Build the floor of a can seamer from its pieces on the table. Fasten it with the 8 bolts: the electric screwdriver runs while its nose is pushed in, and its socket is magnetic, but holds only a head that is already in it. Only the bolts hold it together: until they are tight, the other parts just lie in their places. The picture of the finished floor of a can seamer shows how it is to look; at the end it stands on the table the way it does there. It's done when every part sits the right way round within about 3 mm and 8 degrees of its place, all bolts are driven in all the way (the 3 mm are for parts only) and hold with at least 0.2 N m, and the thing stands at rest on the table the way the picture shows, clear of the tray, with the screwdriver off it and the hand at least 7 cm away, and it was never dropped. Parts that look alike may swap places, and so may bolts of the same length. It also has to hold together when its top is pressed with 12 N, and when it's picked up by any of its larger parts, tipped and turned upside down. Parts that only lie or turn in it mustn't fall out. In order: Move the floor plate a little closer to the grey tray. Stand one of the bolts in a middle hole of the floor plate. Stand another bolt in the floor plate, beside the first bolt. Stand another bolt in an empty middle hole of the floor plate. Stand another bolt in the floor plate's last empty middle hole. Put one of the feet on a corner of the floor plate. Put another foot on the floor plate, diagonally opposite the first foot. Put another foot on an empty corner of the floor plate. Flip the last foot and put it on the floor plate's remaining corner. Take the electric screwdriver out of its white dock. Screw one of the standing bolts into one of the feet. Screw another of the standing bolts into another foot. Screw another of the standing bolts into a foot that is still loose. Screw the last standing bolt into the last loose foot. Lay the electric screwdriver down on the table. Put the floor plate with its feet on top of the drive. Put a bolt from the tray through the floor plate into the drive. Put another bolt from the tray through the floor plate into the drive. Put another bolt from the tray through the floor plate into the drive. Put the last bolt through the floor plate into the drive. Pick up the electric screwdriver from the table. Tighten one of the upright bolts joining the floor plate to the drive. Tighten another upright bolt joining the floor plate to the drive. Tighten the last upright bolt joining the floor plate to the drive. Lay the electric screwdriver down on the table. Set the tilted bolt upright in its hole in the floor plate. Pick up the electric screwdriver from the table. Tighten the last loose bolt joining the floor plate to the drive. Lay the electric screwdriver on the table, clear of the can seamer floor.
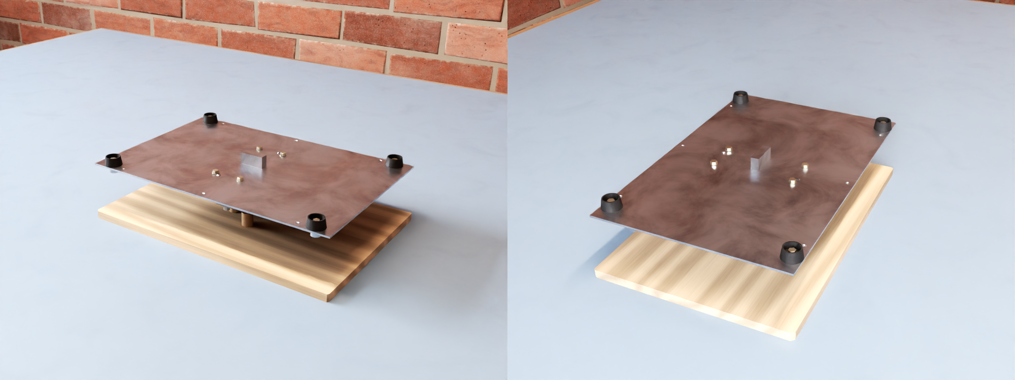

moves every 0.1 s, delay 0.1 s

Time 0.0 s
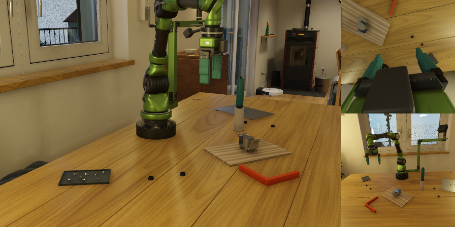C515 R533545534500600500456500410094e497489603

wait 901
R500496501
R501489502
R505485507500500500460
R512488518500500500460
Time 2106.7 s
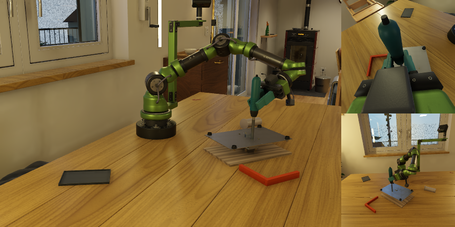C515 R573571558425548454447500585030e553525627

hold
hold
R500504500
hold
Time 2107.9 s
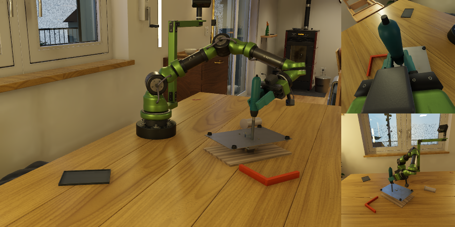C515 R573570558425548454447499585030e554525627

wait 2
R500501500
R500499500
R499499500
hold
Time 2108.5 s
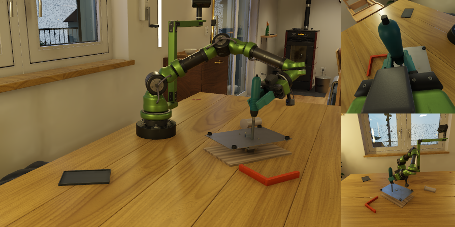C515 R573570558425548454447499585030e553525627

hold
R500498500
hold
hold
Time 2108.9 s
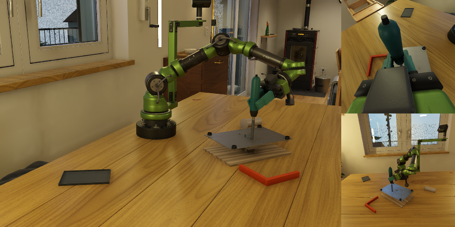C515 R573570558425548454447500585030e553524627

hold
hold
hold
hold
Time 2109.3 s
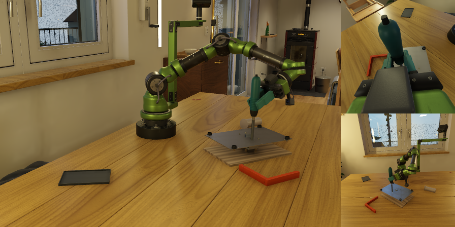C515 R573570558425548454447499585030e553524627

hold
hold
R500500500
hold
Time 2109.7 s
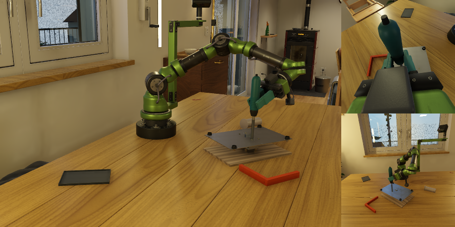C515 R573570558425548454447500585030e553524627

hold
hold
hold
hold
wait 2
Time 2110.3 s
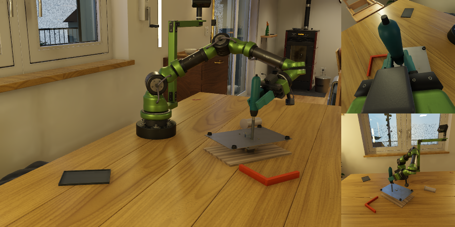C515 R573570558425548454447499585030e553524627

hold
hold
hold
hold
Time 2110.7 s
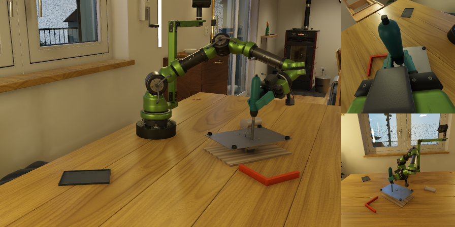C515 R573570558425548454447499585030e553524627

hold
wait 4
R500500500
R501501500
R501502500
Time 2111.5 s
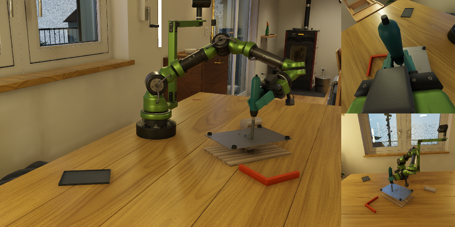C515 R573570558425548454447499585030e553524627

R501503501
R500504501
R500504500
R500504500
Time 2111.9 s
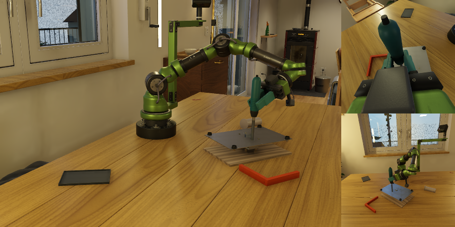C515 R573571558425548454447499585030e554525627

hold
hold
hold
hold
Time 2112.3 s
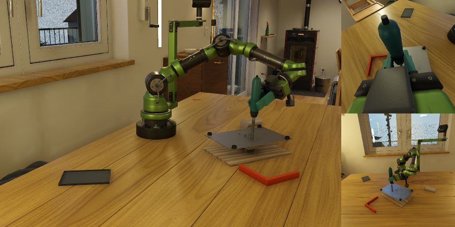C515 R573571558425548454447499585030e554525627

hold
R500504500
hold
hold
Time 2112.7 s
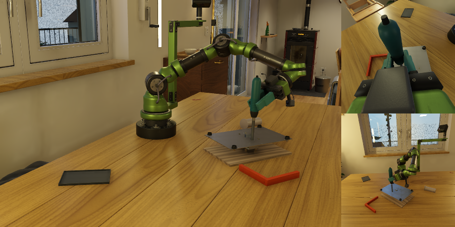C515 R573571558425548454447499585030e554525627

hold
hold
hold
hold
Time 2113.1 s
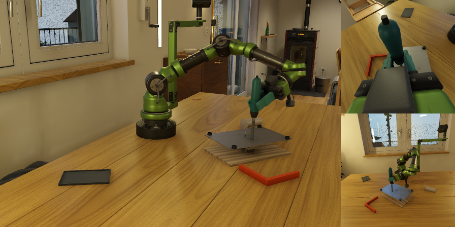C515 R573571558425548454447499585030e554525627

R500504501
hold
hold
hold
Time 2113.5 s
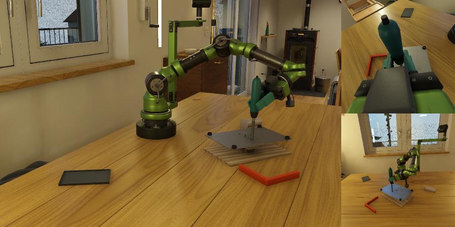C515 R573572558425548454447499585030e554525627

hold
hold
hold
R500504500
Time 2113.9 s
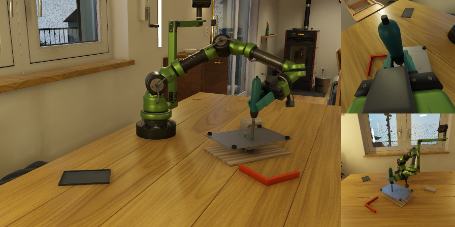C515 R573571558425547454447499585030e554525627

hold
R500503500
R500501500
R500499500
R499499500
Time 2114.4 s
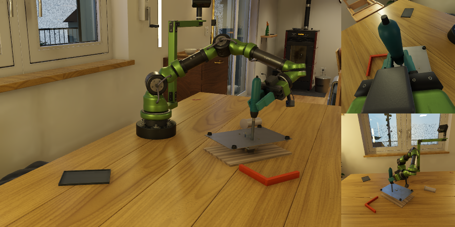C515 R573571558425548454447499585030e554525627

R499500500
hold
R500500500
hold
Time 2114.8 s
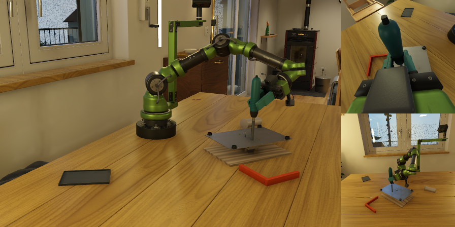C515 R573571558425548454447499585030e553525627

Re503507507
hold
hold
hold
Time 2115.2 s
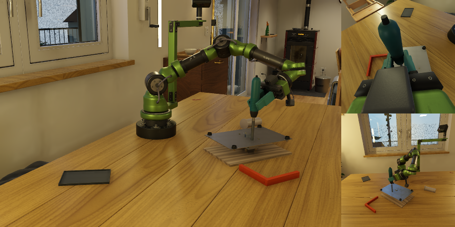C515 R573571558425548454447499585030e554526629

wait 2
R500500500500498500500
R500500500500496500500
R500499500500497500500
hold
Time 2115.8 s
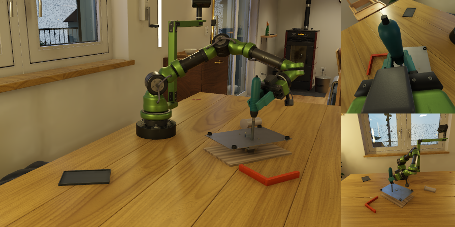C515 R573571558427548451444499583030e554525630

R500498500
R500496500
R500495500
R500494500
